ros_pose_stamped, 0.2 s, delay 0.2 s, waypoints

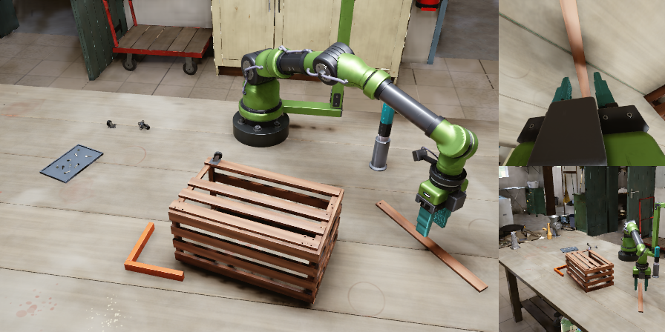R 396 437 57, 1 -1 -100, 65 -76 1, 44. Camera 1207 175 805, -78 -14 -61, -16 99 -1
pose: {position: {x: 0.3961, y: 0.4371, z: 0.0573}, orientation: {x: 0.938, y: 0.346, z: 0.002, w: 0.004}}
gripper: {position: 0.0438}

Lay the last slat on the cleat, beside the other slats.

pose: {position: {x: 0.3959, y: 0.4391, z: 0.0369}, orientation: {x: 0.939, y: 0.345, z: 0.004, w: 0.003}}
